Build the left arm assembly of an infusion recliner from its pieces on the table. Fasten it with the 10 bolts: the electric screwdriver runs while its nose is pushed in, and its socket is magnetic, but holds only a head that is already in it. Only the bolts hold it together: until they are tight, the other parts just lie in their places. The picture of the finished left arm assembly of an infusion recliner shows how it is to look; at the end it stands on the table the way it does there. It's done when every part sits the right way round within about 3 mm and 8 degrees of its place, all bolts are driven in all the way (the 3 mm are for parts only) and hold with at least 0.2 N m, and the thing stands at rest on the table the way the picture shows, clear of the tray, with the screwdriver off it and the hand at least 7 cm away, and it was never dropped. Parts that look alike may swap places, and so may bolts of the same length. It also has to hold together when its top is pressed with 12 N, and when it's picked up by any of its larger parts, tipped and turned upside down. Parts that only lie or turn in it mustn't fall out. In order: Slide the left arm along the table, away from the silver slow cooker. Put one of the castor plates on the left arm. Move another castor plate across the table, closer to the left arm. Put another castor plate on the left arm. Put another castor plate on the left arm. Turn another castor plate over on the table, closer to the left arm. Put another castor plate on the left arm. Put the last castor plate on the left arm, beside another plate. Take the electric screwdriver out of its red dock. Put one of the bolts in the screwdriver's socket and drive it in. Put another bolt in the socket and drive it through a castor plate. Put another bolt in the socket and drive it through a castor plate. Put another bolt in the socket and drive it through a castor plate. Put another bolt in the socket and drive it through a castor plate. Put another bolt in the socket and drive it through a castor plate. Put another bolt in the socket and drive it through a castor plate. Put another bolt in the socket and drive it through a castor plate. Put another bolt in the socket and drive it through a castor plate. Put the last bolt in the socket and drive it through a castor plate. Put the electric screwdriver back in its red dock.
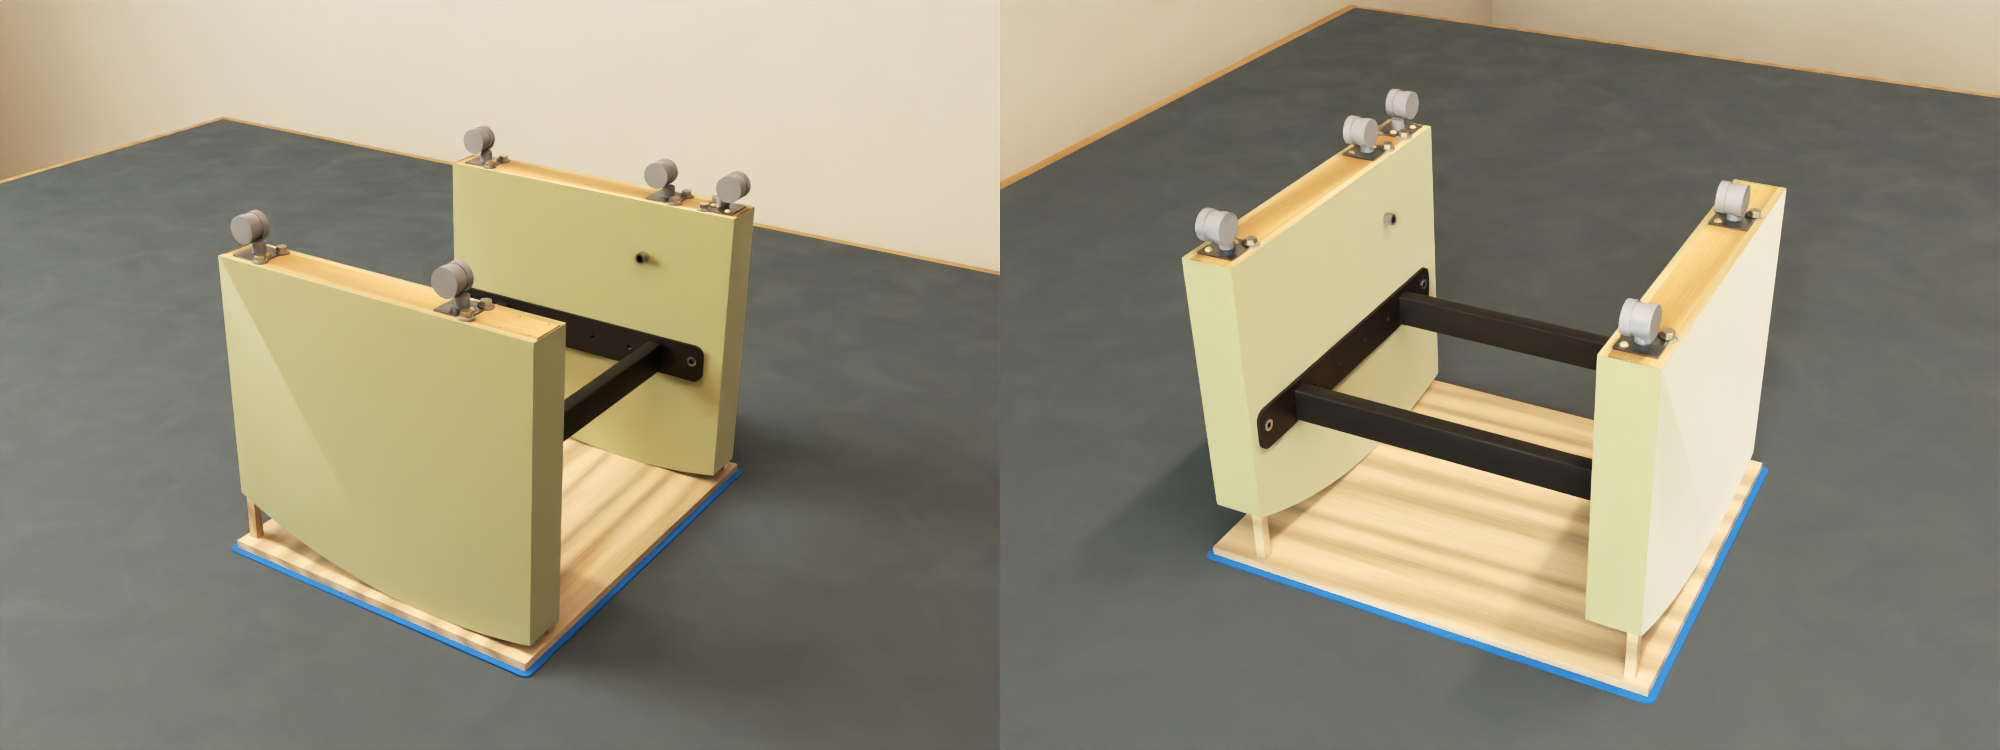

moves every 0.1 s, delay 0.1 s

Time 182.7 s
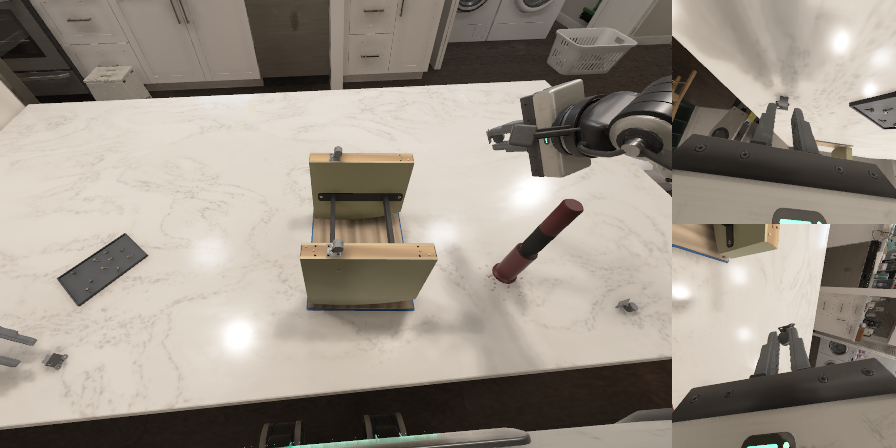C554 R566578349483565574461426555014e621560255 L370632276566574488519499598022e373545242 E496553

R467502507503481473500
R467504507502481474500
R468507507501481474500
R469510506500481474500
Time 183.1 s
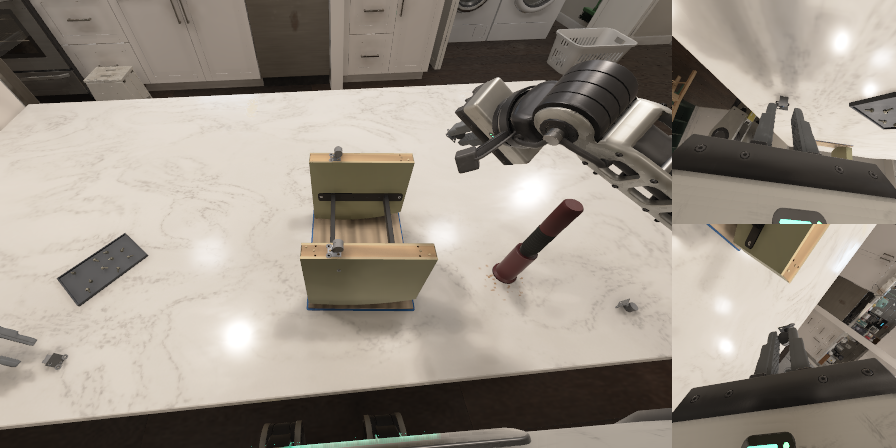C554 R551579352489568573421450535014e612565271 L370632276566574488519499598022e373545242 E496553

R471512506500482475500
R474514506500483477500
R480515505500486483500
R486515503500490489500
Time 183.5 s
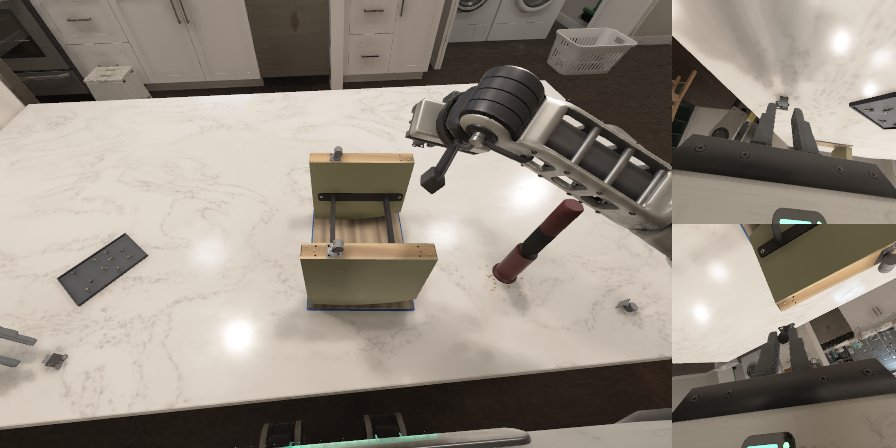C554 R538584355496571571402485509014e601566283 L370632276566574488519499598022e373545242 E496553

R493512501500495494500
R498509500
hold
hold
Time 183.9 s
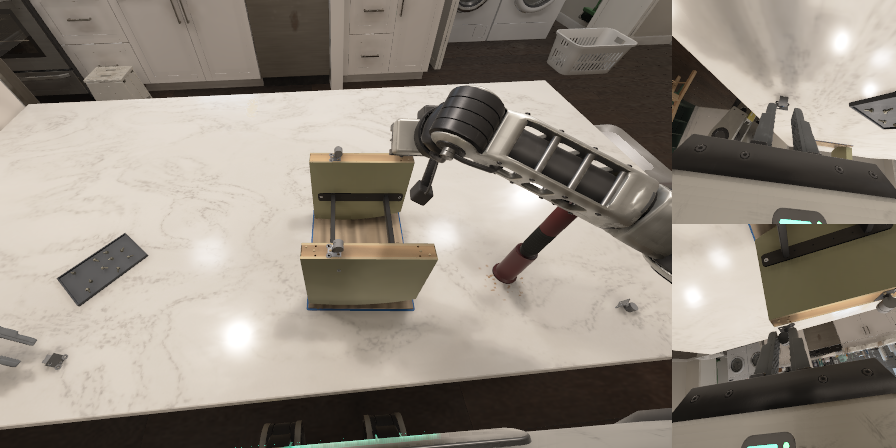C554 R534589356497571570400496500014e598567285 L370632276566574488519499598022e373545242 E496553

R500500500
hold
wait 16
R500501499
R501503499
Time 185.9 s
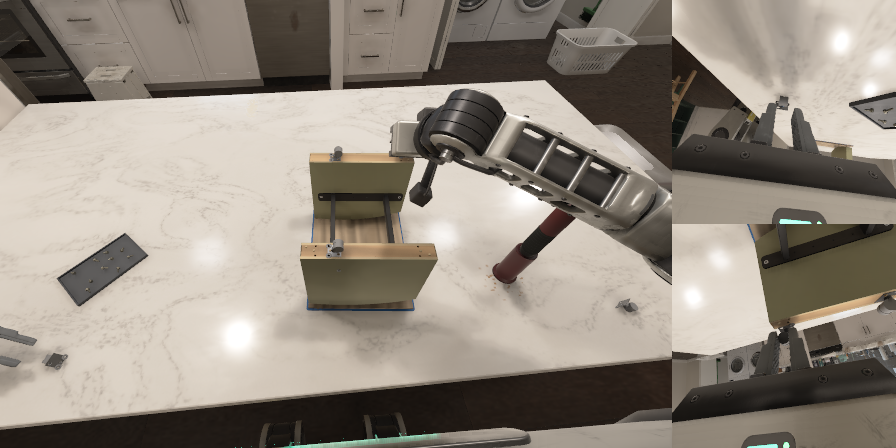C554 R534590356497571570400495500014e598567284 L370632276566574488519499598022e373545242 E496553

R501504499
R501503499
R500503500
R500503500
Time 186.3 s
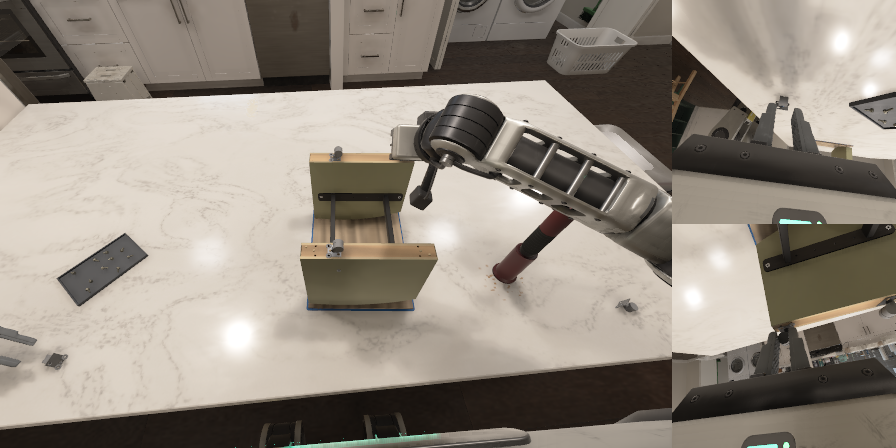C554 R535591355497571570400495500014e599568284 L370632276566574488519499598022e373545242 E496553

hold
R500502500
R500501500
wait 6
R500501500499500499500
hold
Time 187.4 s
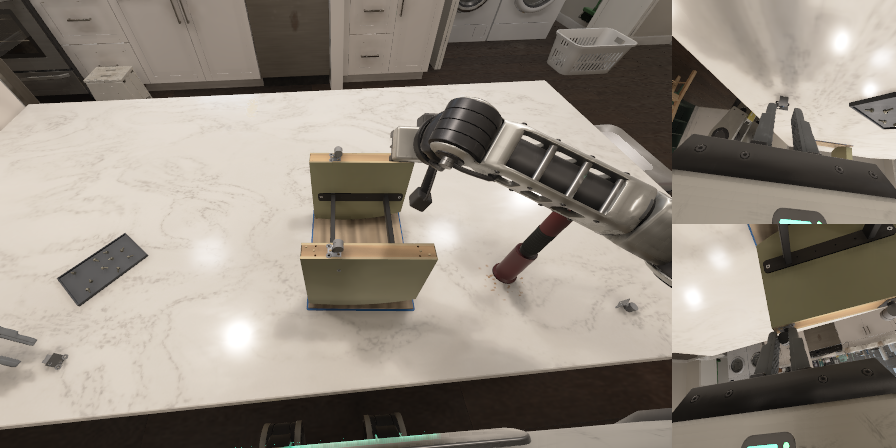C554 R535592355497571570400495500014e599568284 L370632276566574488519499598022e373545242 E496553

hold
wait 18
R500501500500500500515
R500501500500500500508
hold
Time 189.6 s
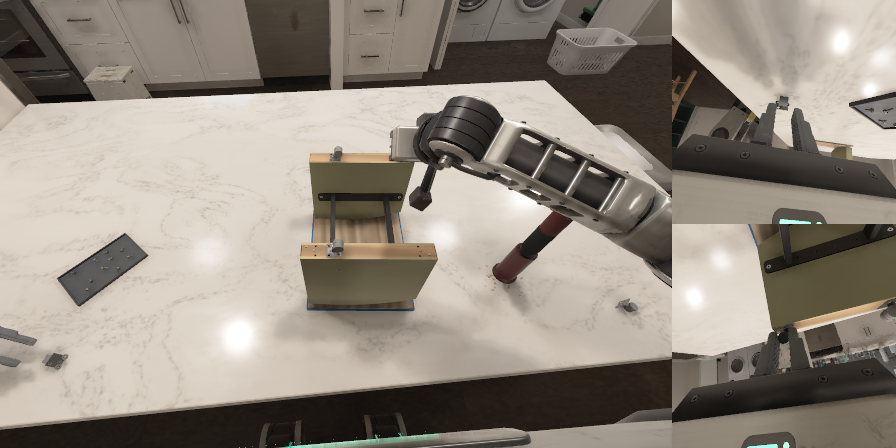C554 R535592355497571570400496500023e599568284 L370632276566574488519499598022e373545242 E496553

hold
R500499500
R500498499
R501495496
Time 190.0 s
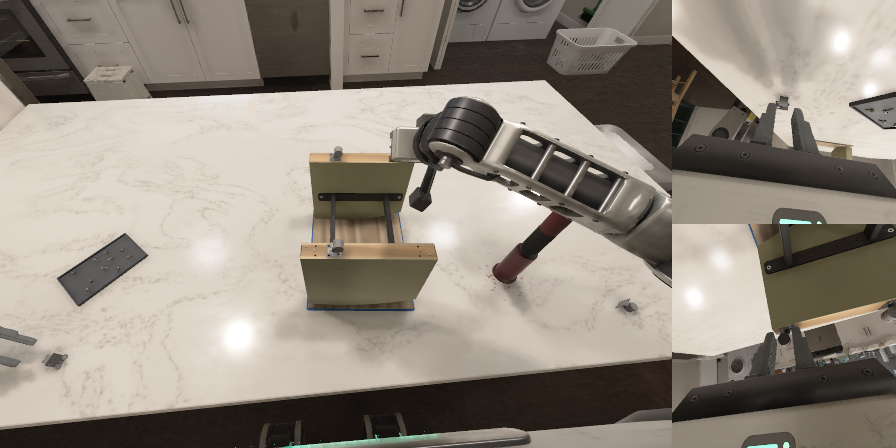C554 R535592355497571570400496500022e599568284 L370632276566574488519499598022e373545242 E496553

R501490491
R503487487500501502500
R507486483500503506500
R514489479500507511500
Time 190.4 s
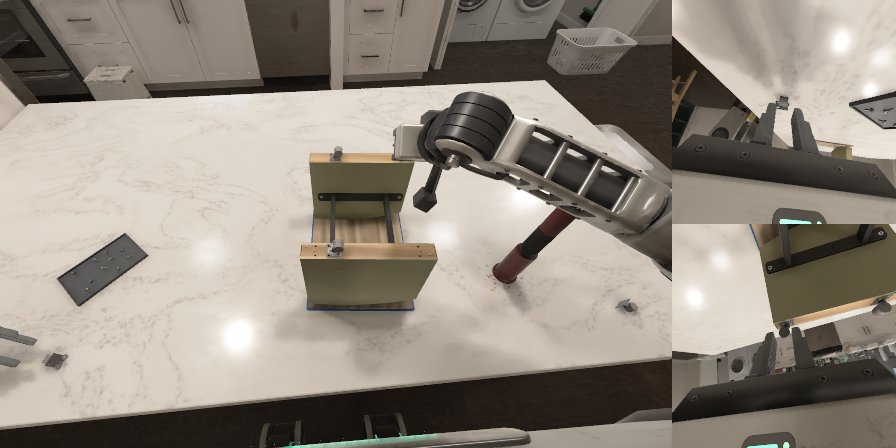C554 R535588352497571570400495501022e600566283 L370632276566574488519499598022e373545242 E496553

R523493475500512517500
R529495474499516523500
R533497473498518527500
R534498473498518527500
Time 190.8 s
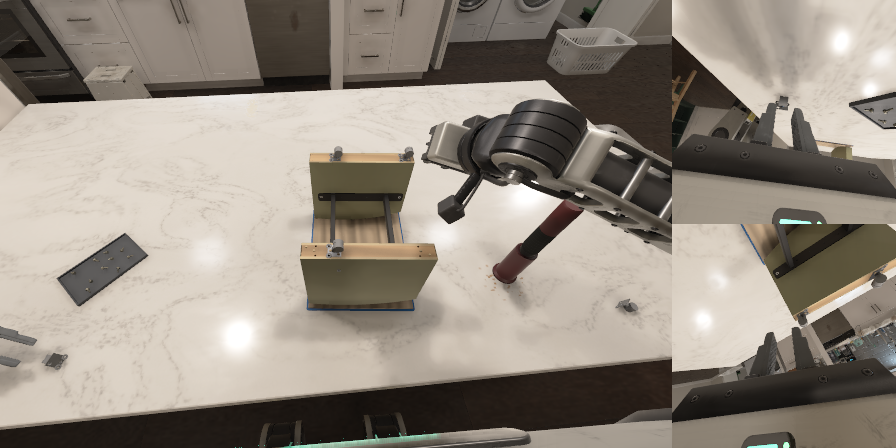C554 R545584341491570571406470518022e612564271 L370632276566574488519499598022e373545242 E496553

R532498476498516525500
R529498478497515523500
R526499479496514522500
R523499480496512521500
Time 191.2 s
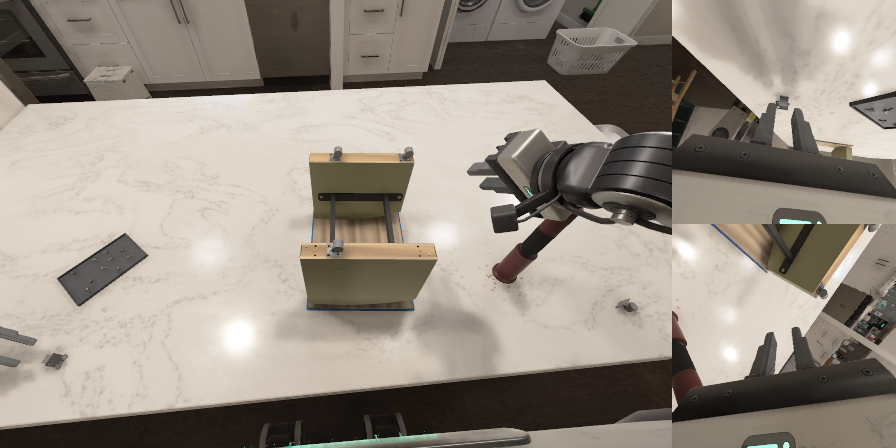C554 R559583330482567572432439540022e628544249 L370632276566574488519499598022e373545242 E496553

R523498480496512521500
R529498477495514524500
R534497473493516527500
R535497470491517529500e489480448
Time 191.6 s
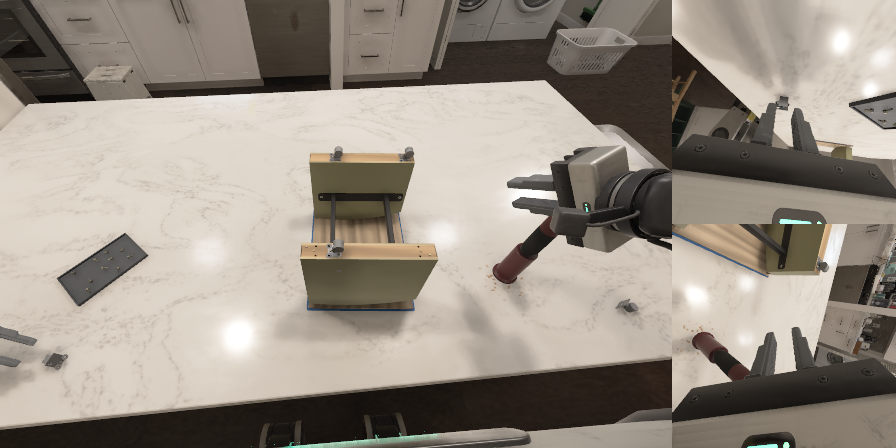C554 R570583320474565572464425555022e627511235 L370632275566574488519499598022e373545242 E496553

R534499471491516529500
R533501473491516528500
R533503475490515528500e484469495
R532508481489514527500
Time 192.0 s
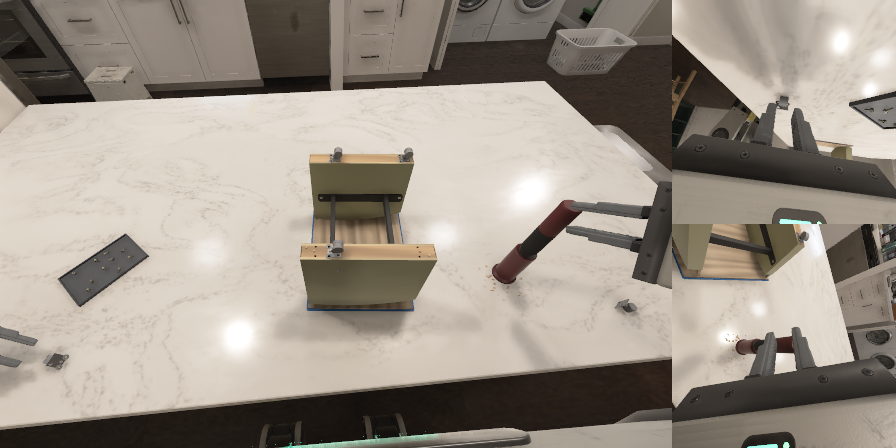C554 R585582308465561571514428568022e621503216 L370632276566574488519499598022e373546242 E496553

R532514487489514527500
R531521489488514527500
R532526491487514527500
R532529493487513527500
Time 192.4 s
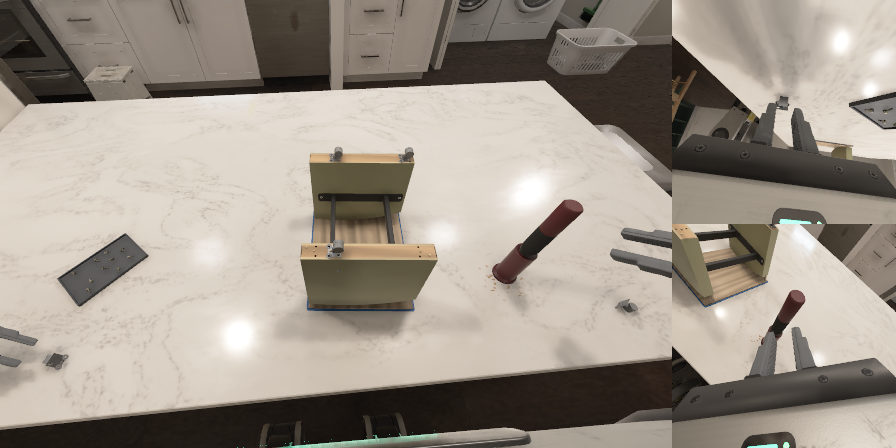C554 R600588301456556570555455571022e620496225 L370632276566574488519499598022e373545242 E496553

R533530493487511525500
R534531493490509520500
R534531493493507513500
R536532493496504507500
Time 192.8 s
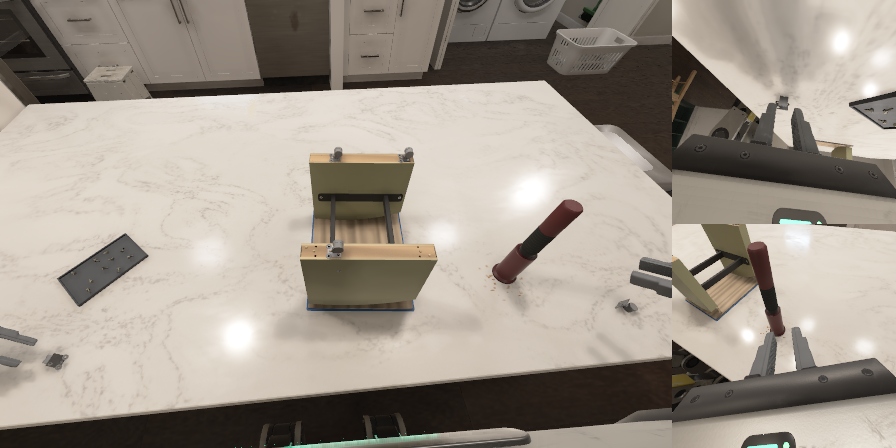C554 R615601297447551568576493564022e626508235 L370632276566574488519499598022e373545242 E496553

R538534493
R539534493
R539533493
R536531493
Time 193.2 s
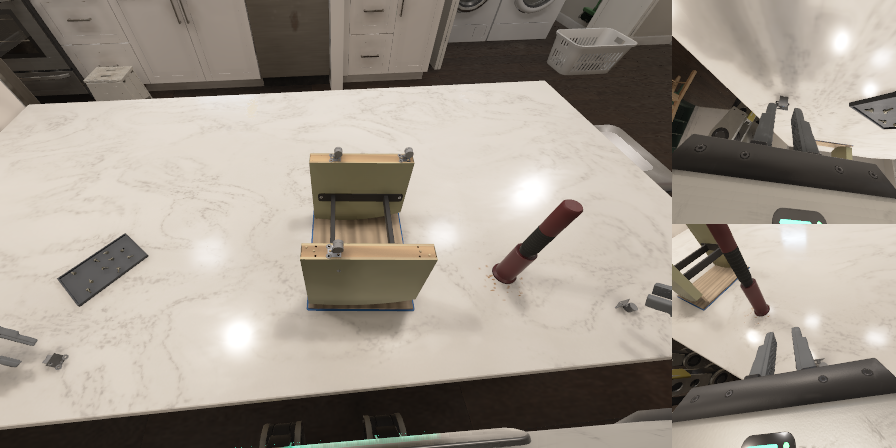C554 R631616294446549568579500562022e629526240 L370632276566574488519499598022e373545242 E496553

R533530494
R525527499
R516523503
R508515506
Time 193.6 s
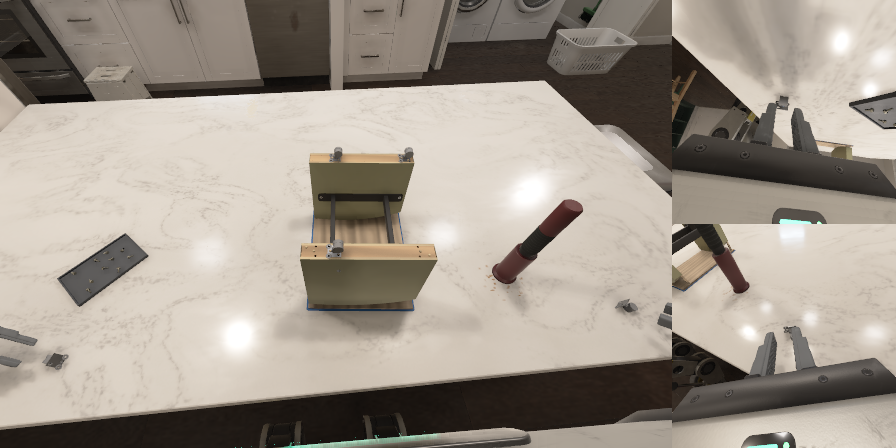C554 R645629291446549568578501562022e628549242 L370632276566574488519499598022e373545242 E496553

R501508507
R499504505
hold
hold
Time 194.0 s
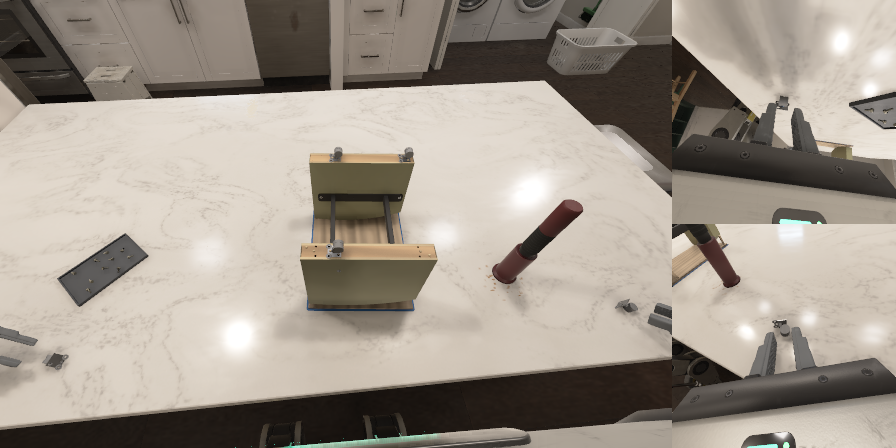C554 R647634294446550568579500562022e625557243 L370632276566574488519499598022e373545242 E496553

hold
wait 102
L501501500
L502503499500499500500
L503505498500498500500
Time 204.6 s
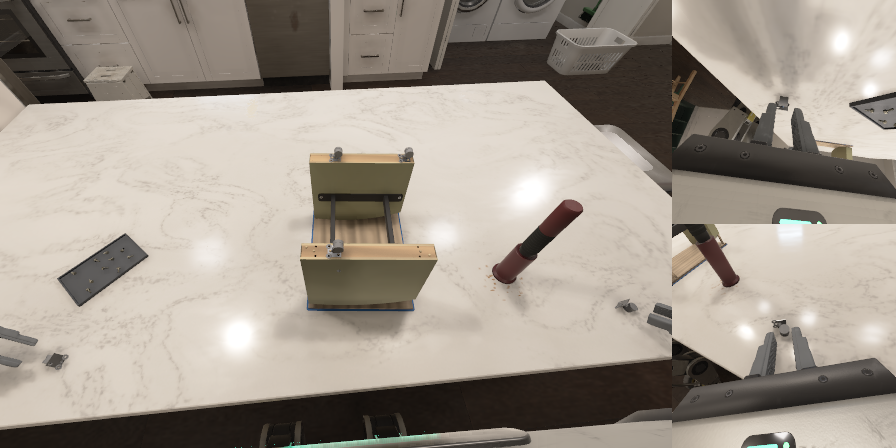C554 R647634294447550568579500562022e625557243 L370633276566574488519499598022e373545242 E496553

L505507498500497500500
L507509498500497500500
L508509498
L507508499500499500500
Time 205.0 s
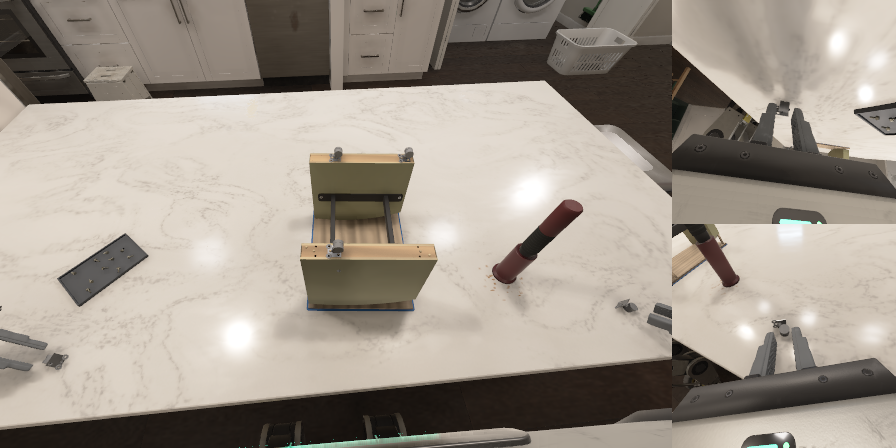C554 R647634294447550568579500562022e625557243 L373636275566574490515499599022e373546241 E496553

L506506500
L504504499
hold
hold
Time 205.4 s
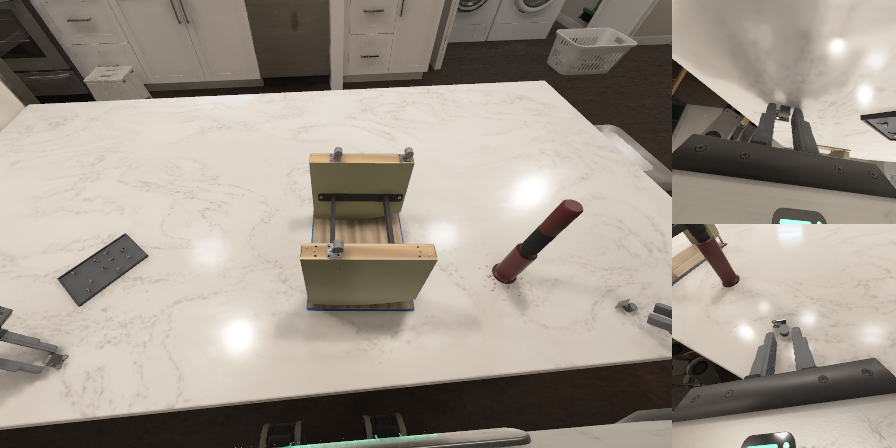C554 R647634294447550568579500562022e625557243 L375638274567574491514499599022e373547241 E496553

L500500500500500500487
hold
hold
hold
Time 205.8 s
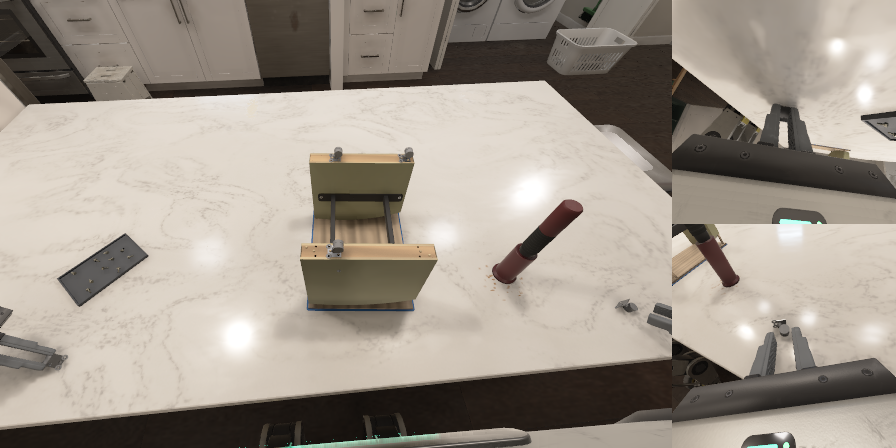C554 R647634294447550568579500562022e625557243 L375638274567574491514499599012e373547241 E496553

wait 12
L500496500
L500493500499499500500
L501489501496495500500
L503488502493489500500
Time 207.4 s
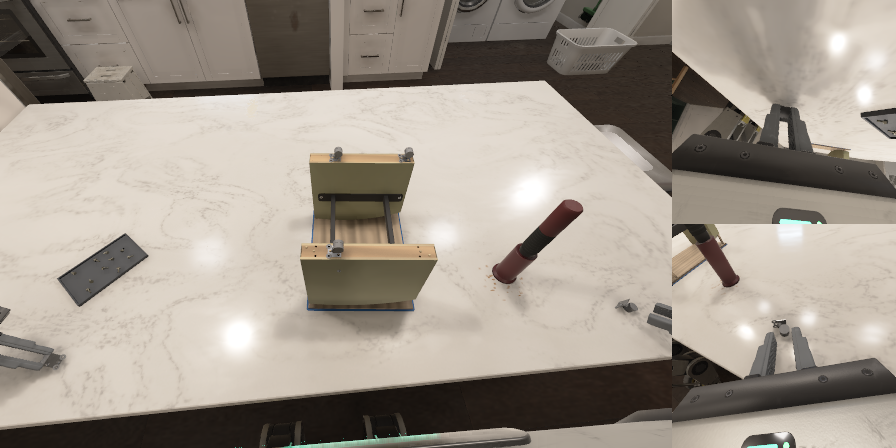C554 R647634294447550568579500562022e625557243 L375637274566574491514500599012e372545240 E496553

L504491503489483500500
L506495505486477499500
L507497505484474498500
L507498504482473498500
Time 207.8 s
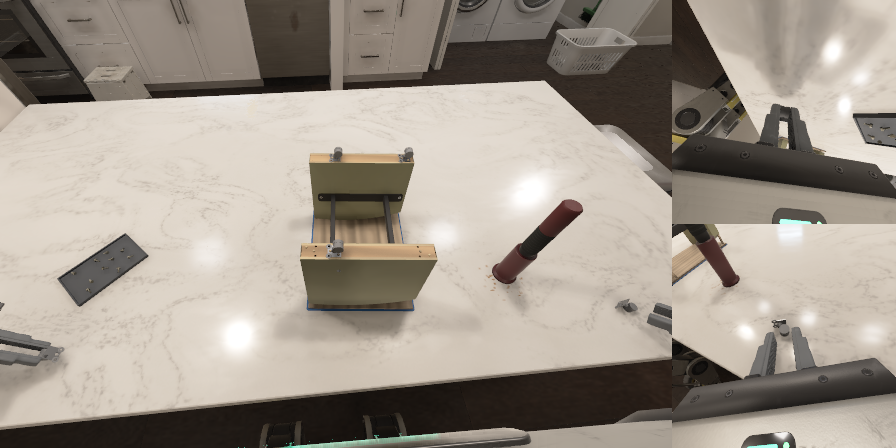C554 R647634294447550568579500562022e625557243 L377633276568573496489516598012e371543237 E496553

L506499504481473497500
L507499504481473496500
L507499505481473496500
L506499505481474496500
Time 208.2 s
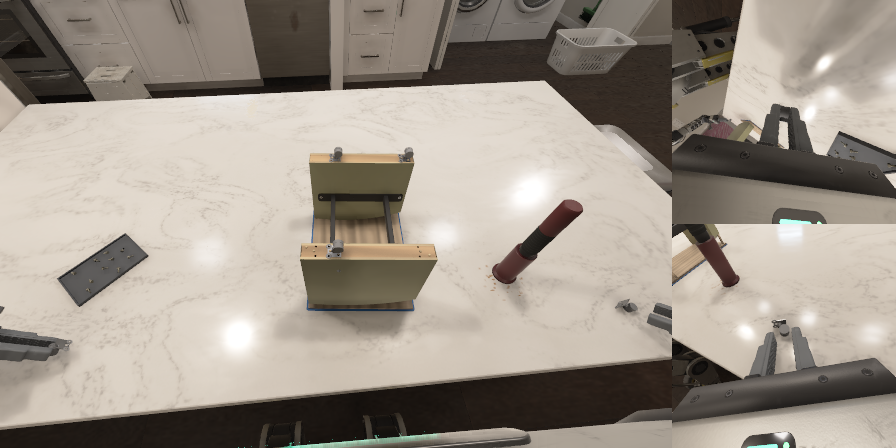C554 R647634294447550568579500562022e625557243 L380632277572569505453543577012e371542235 E496553

L507499505481474494500
L507499505481474493500
L506499505481474493500
L506499505480475493500
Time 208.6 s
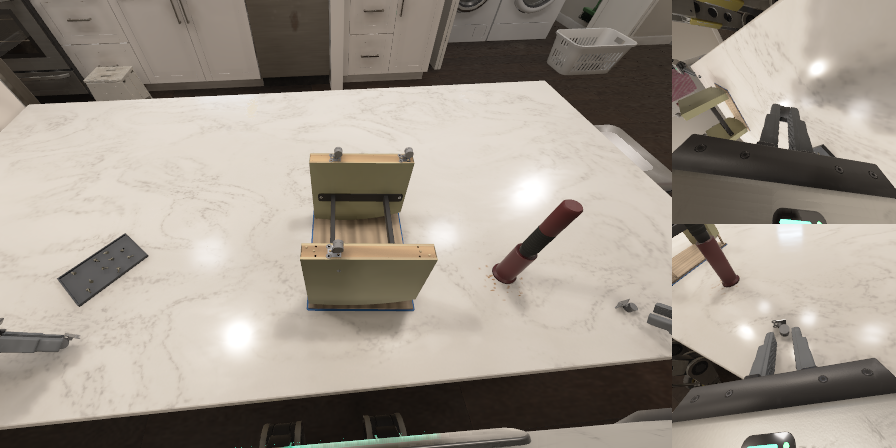C554 R647634294447550568579500562022e625557243 L383632280574566514434566537012e371542233 E496553

L506498504481476492500
L506499504482477491500
L505499504482478491500
L506499505482479490500
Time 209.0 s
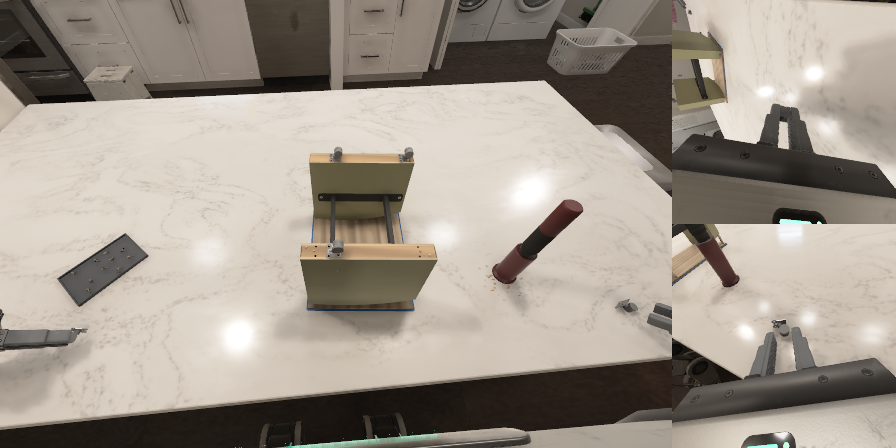C554 R647634294447550568579500562022e625557243 L385631282575562523438578492012e371542230 E496553

L506498505481478489500
L506499504480477488500
L506499504480477488500
L507498504480477487500
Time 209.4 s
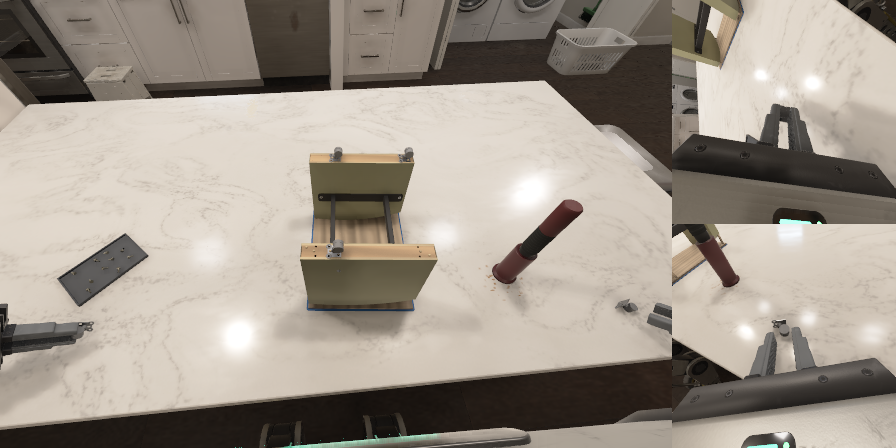C554 R647634294447550568579500562022e625557243 L388631284576558531461578451012e371545226 E496553

L506498505480478486500
L506498505480478485500
L506499505480479484500
L506499504480479484500
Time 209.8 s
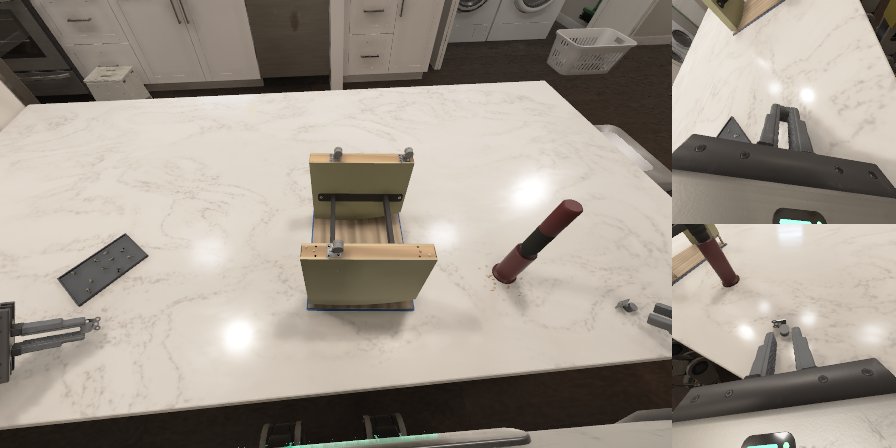C554 R647634294447550568579500562022e625557243 L391630286576552540499562421012e372548221 E496553

L506498505480480484500
L506499504480480483500
L505500505481481483500e506514487
L506501504483483483500e508517486
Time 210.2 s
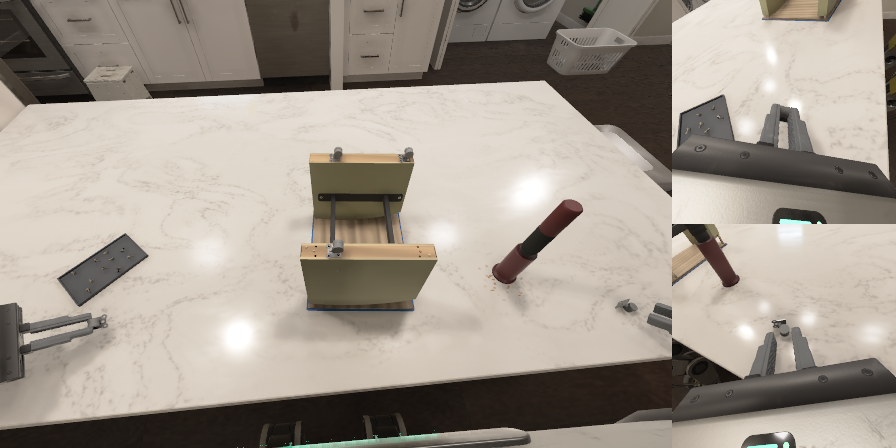C554 R647634294447550568579500562022e625557243 L393629288575547548537531412012e373551216 E496553

L505504503487487486500e508517489
L503508502491491491500e508517493
L501509501495495495500e507515496
L500507501e506512498
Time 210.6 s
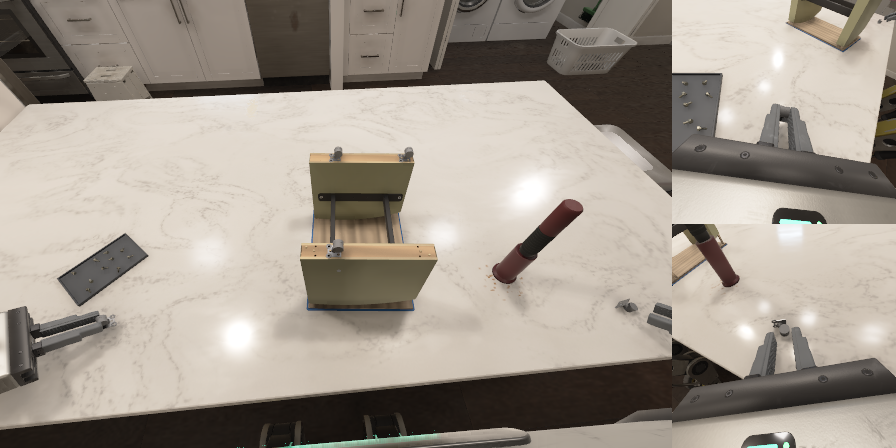C554 R647634294447550568579500562022e625557243 L395631289573542554558503418012e377559211 E496553

L500504500499500500500
L500501500
hold
hold
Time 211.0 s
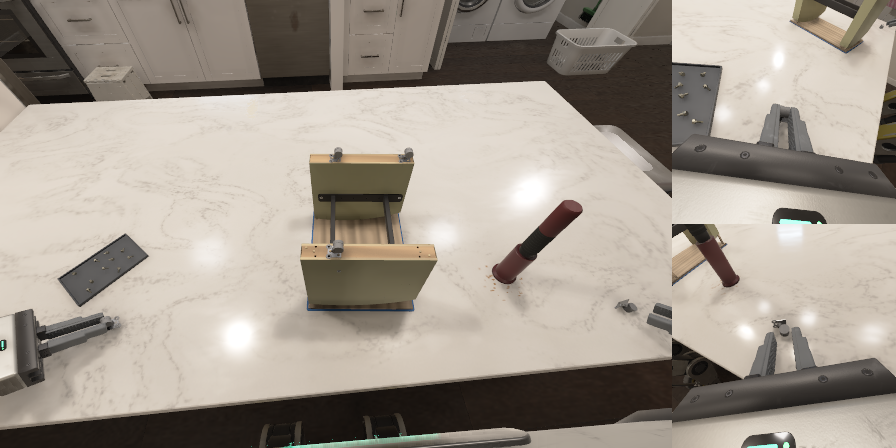C554 R647634294447550568579500562022e625557243 L395633289573542554559500419012e378562211 E496553

L500500500
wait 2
L500501500
L500504500e504507499
L500505500
L500506500e505510499
L499506499
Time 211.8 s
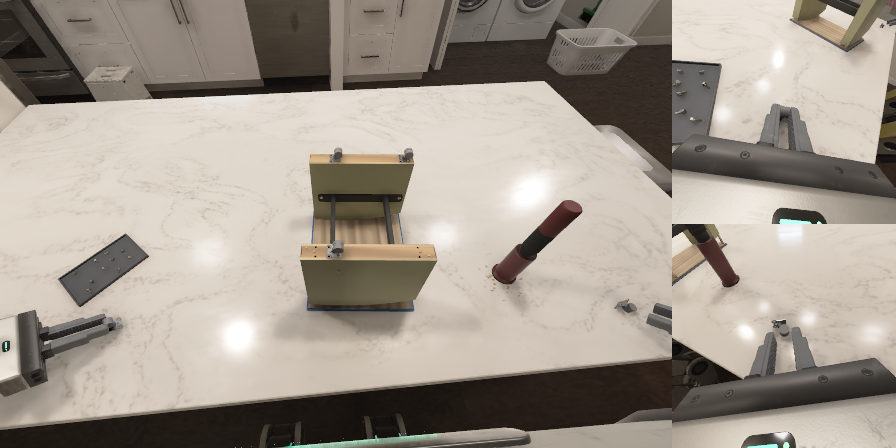C554 R647634294447550568579500562022e625557244 L395635289573542554559500419012e379564211 E496553

L498504499e504508499
L498504498
L497504498e504506498
hold
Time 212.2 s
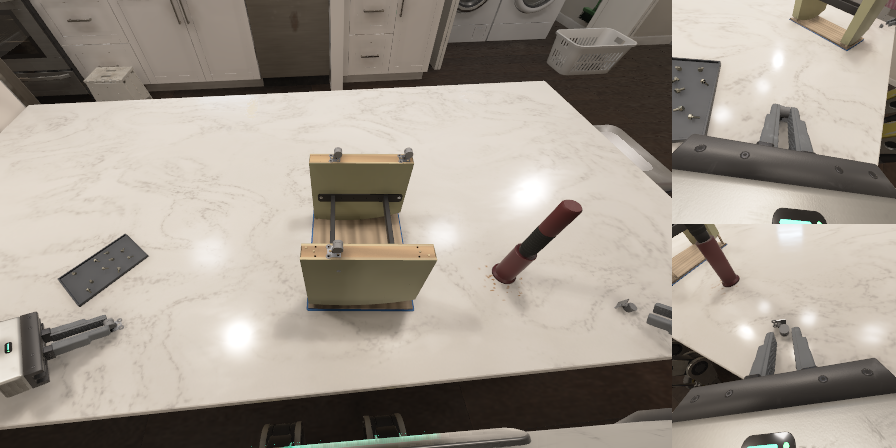C554 R647634294447550568579500562022e625557244 L395636289574541554559500419013e381568210 E496553

hold
hold
hold
hold
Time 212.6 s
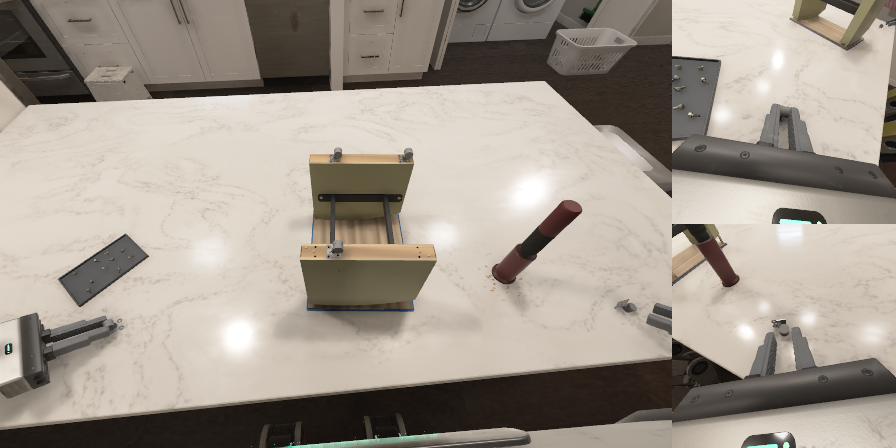C554 R647634294447550568579500562022e625557243 L395636289574541554559500419012e382569210 E496553

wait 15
L499503499499500501514
L499503499499500501510
L499502499
hold
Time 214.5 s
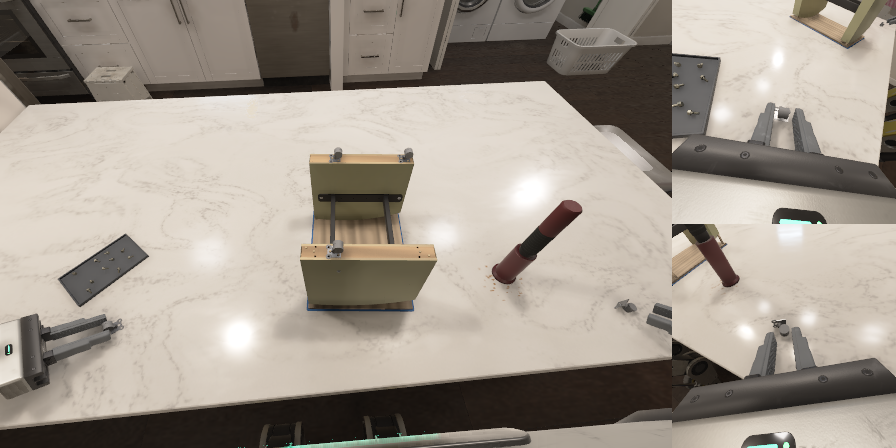C554 R647634294447550568579500562022e625557243 L395637288574541554559500419022e382569210 E496553

hold
L499499500
L498499499e502503497
L495496497
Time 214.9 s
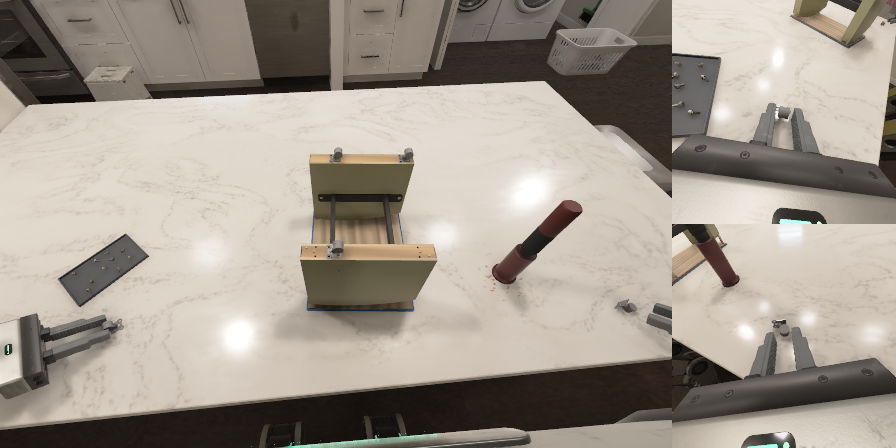C554 R647634294447550568579500562022e625557243 L394637288573542554559500419022e382569210 E496553

L492494493e503502493
L489492492500500501500e504501492
L488493490498500502500
L490492493496500506500
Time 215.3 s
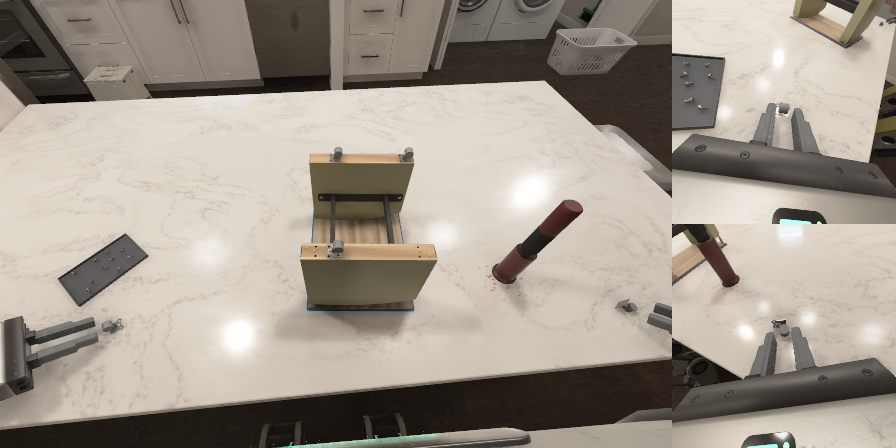C554 R647634294447550568579500562022e625557243 L391634286573542554559500419022e383569207 E496553

L494493496493500509500
L499494499491500512500
L502495501490500514500e490473495
L503494502490500514500e492477497
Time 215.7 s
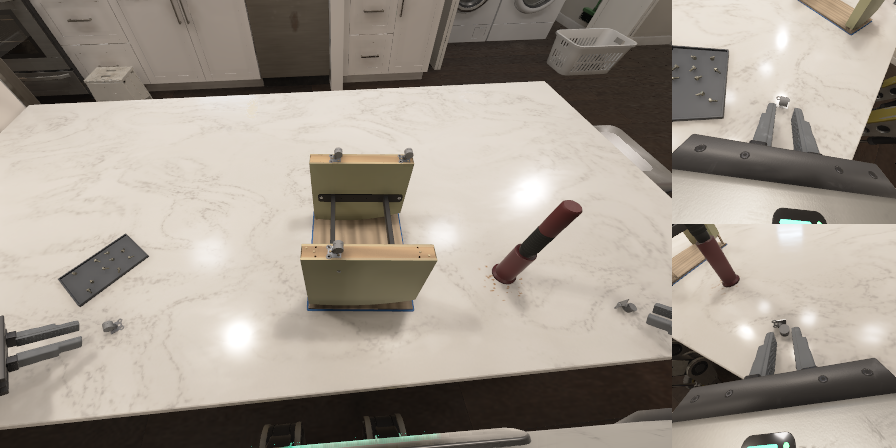C554 R647634294447550568579500562022e625558244 L388631284567557549559500419022e379559204 E496553

L502494502490500514500e493479499
L502495502490500514500e494481502
L503495502490500513500e494484505
L504499503492500511500e495488508
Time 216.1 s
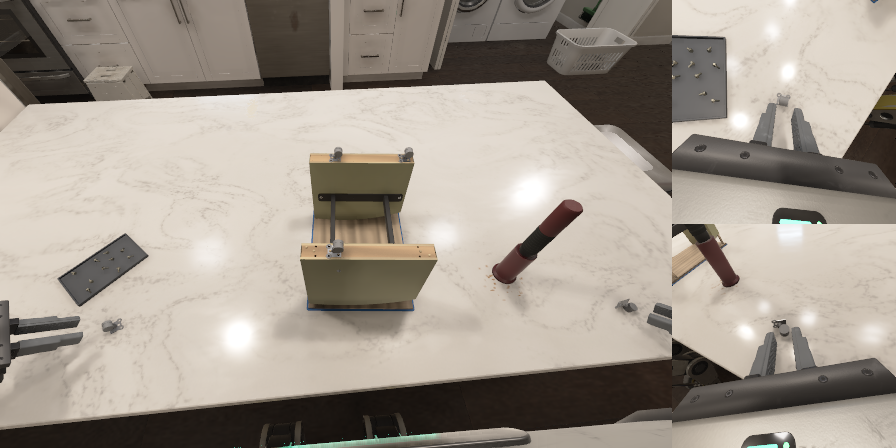C554 R647634294447550568579500562022e625557243 L389629285552577538559500419022e376550204 E496553

L505504504494500509500e495493510
L505506504496500505500
L504507502498500502500e499502506
L502505502
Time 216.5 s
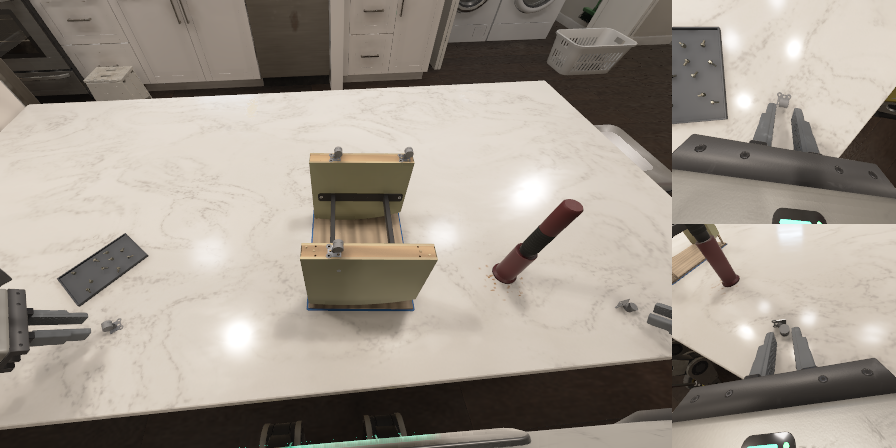C554 R647633294447550568579500562022e625557243 L392629286541586530559500419022e374545208 E496553

hold
hold
hold
hold
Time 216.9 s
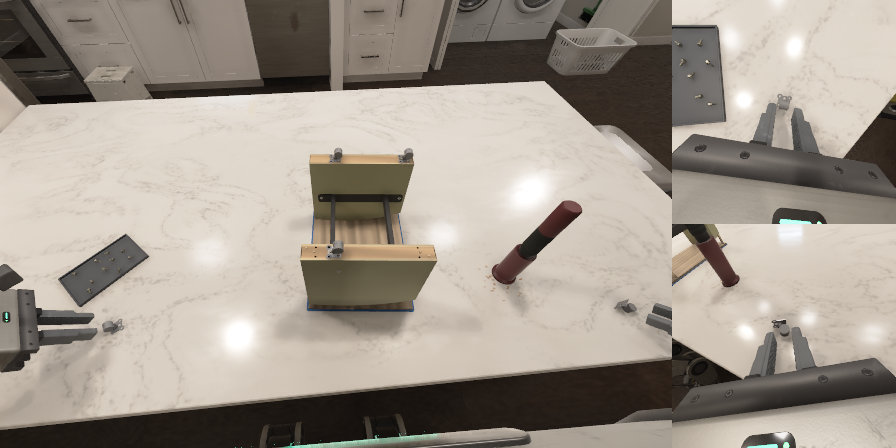C554 R647634294447550568579500562022e625558244 L392632287541586530559500419022e374547209 E496553

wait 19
R499501501
R498502502499500500500
R496503504
R496505507500499500500
R495506508
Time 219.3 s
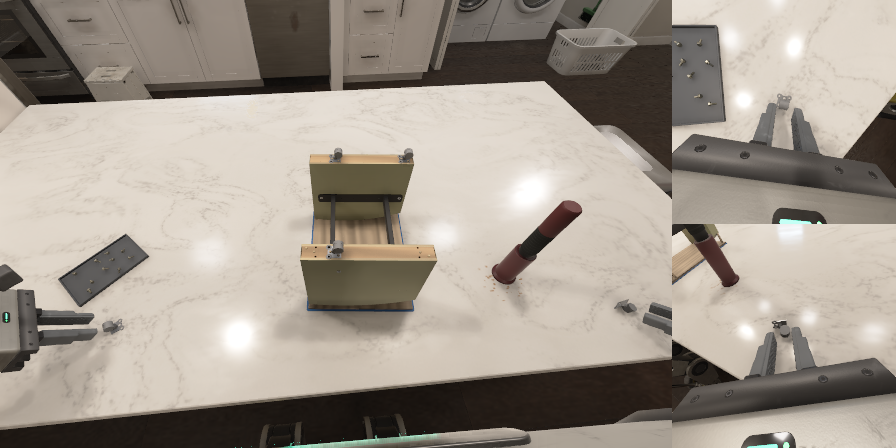C554 R646635295447550568579500562022e625557244 L392632287541586530559500419022e374547208 E496553

R494506507
R495505506
R496504505
R498502503
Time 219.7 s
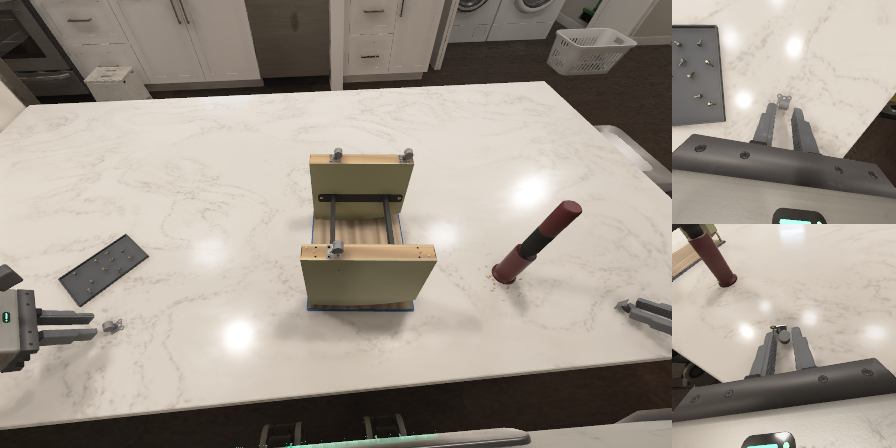C554 R643637298446550568578500563022e624560245 L392632287541586530559500419022e374547209 E496553

hold
hold
R500500500500500500478
hold
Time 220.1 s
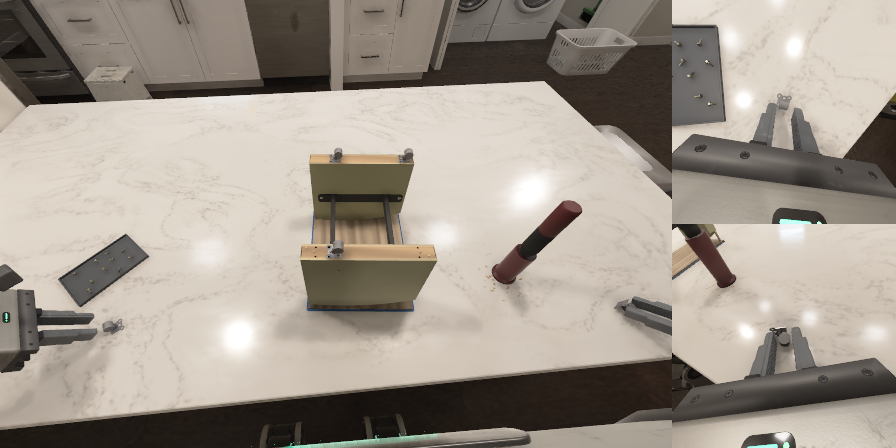C554 R643638299446550568578500562022e624560246 L392632287541586530559500419022e374547209 E496553

hold
hold
hold
hold
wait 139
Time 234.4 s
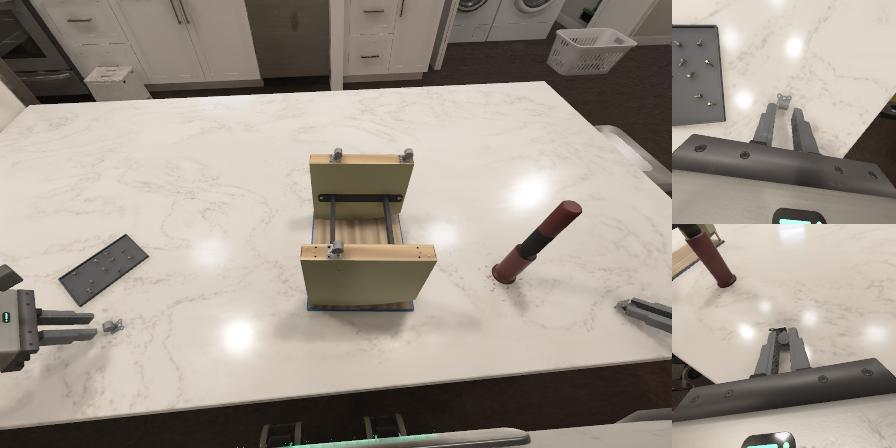C554 R643638299446550568578500562014e624560246 L392632287541586530559500419022e374547209 E496553

hold
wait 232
R500499500
R500495500
R499490504501501500500
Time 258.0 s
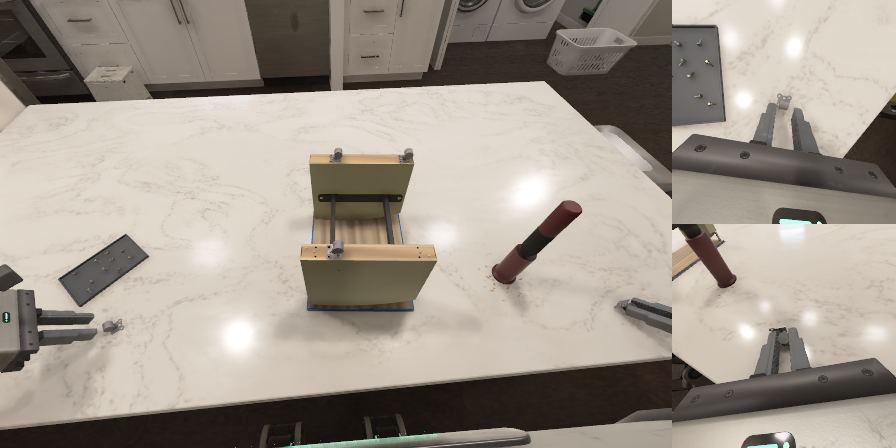C554 R643638299446550567578500562014e624560245 L392632287541586530559500419022e374547208 E496553

R497485512504504501500
R495482523507507503500
R493482534511509504500
R491482543515512504500
